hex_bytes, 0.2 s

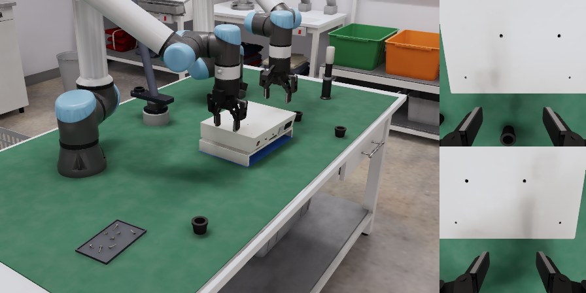R 26 569 1380, 0 100 0, 80 0 -60, 64. L 210 569 1628, 0 100 0, -80 0 60, 78. Camera 704, 0 43 90, 100 -1 0

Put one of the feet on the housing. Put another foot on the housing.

7718528068008008005437B776181980080080031F
